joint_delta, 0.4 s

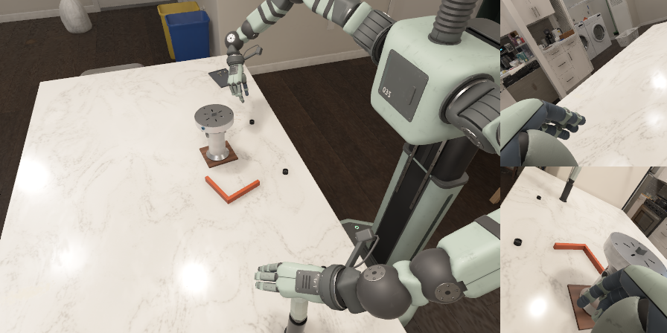R joints 125 61 -10 72 -25 -64 -83, 393 -454 910, -24 24 -94, 57 82 6, 24, tips 12 14 104, 13 64 106, 5 36 63, -8 34 56. L joints 140 57 9 93 -6 -30 -51, 539 312 1028, -1 -45 -89, -92 36 -17, 81, tips 13 9 104, 18 -86 105, 4 -88 105, -10 -88 102. Torso joints 770. Base. Camera 691 588 1613, -21 -68 -70, -95 30 -1

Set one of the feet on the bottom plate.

R277570661403510503518499t500500500i500500500m500500500r500500500 L499500500499500500500500t500501500i500498500m500500500r500500500 B500500500
